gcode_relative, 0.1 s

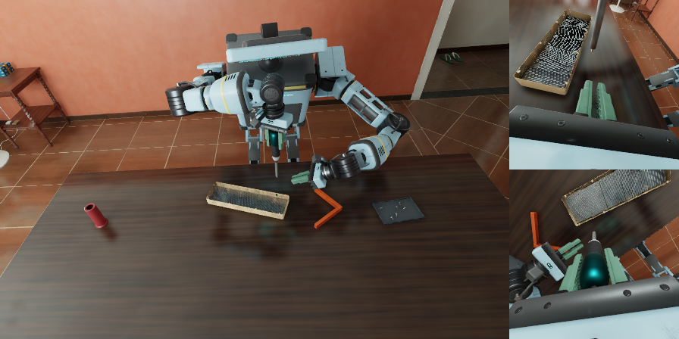R 461 -1 251, 1 0 -100, -49 -87 -1, 34. L 466 71 73, -23 -83 -50, -96 27 0, 8. Base. Camera 1240 -22 887, -72 -5 -69, 0 100 -8

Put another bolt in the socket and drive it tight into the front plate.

T1 G91 G1 X-0.4 Y-22.2 Z-3.7 A0.1 B0.0 C2.5 S19.7
T2 G91 G1 X0.0 Y0.0 Z0.0 A0.0 B0.0 C0.0 S9.1
